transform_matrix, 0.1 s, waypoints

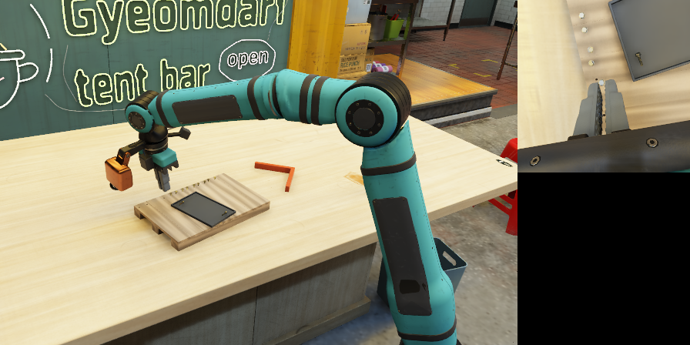R 756 284 76, 3 -19 -98, -99 -15 0, 6. Base. Camera -257 784 725, 68 -56 -47, -60 -80 7
matrix: 0.143 -0.989 0.031 0.756 -0.972 -0.147 -0.185 0.284 0.188 -0.004 -0.982 0.076; gripper: 0.006
base: 0.000 0.000 0.000

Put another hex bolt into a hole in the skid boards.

matrix: 0.109 -0.992 0.056 0.763 -0.906 -0.122 -0.405 0.299 0.408 -0.006 -0.913 0.064; gripper: 0.000
base: 0.000 -0.001 0.000
